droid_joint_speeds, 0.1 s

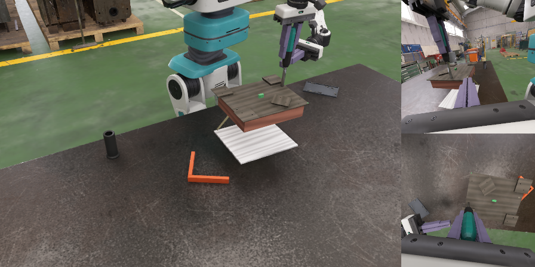R joints 119 21 -111 84 -57 86 71, 474 -94 312, -8 2 -100, -28 -96 0, 26. L joints 40 52 -65 104 -34 41 -94, 399 11 214, 0 -99 -14, -100 0 0, 2. Torso joints 391. Base. Camera 1111 -1067 802, -60 54 -59, 67 74 0

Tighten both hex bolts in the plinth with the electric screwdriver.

[-0.04, 0.02, -0.02, 0.06, -0.04, -0.07, 0.03, 1.00, 0.01, -0.01, 0.00, -0.01, 0.00, 0.00, 0.01, 1.00, 0.000, 0.000, 0.000, 0.00]
